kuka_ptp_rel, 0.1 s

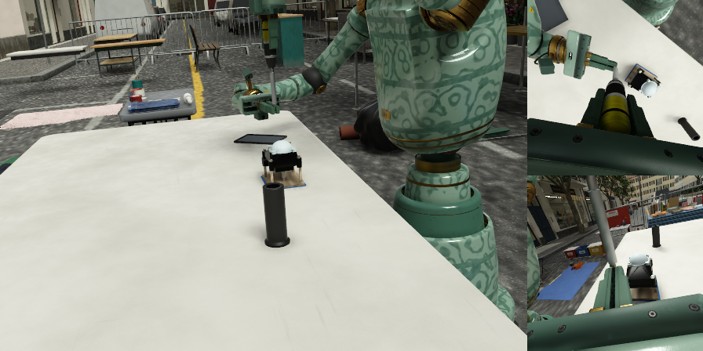R joints 44 27 -43 83 151 -83 118, 465 -21 152, -23 97 -4, 97 23 0, 3. L joints 137 5 -111 87 155 -94 116, 465 -12 325, 3 2 -100, -30 95 1, 31. Torso joints 275. Base. Camera 720 1387 428, -14 -94 -31, -98 17 -8

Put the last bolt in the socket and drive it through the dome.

R: PTP_REL {A1 0.11, A2 0.16, A3 -0.14, A4 0.29, A5 -0.36, A6 0.23, A7 0.24}
R: GRIP(0.0)
L: PTP_REL {A1 -0.02, A2 -0.06, A3 0.00, A4 -0.07, A5 0.01, A6 -0.01, A7 0.00}
L: GRIP(21.2)
